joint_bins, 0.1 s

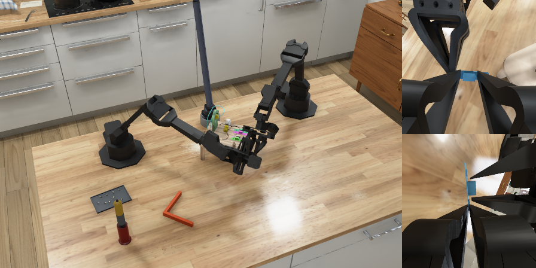R joints 38 41 66 61 59 -17, 439 24 112, -17 81 -56, -38 46 80, 0. L joints 54 20 92 -7 31 -14, 402 27 112, 41 -45 -80, -89 -37 -25, 25. Camera 1589 -671 1310, -73 28 -63, 37 93 -1

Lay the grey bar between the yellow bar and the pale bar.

128 128 128 128 128 128 2 128 128 128 128 128 128 75
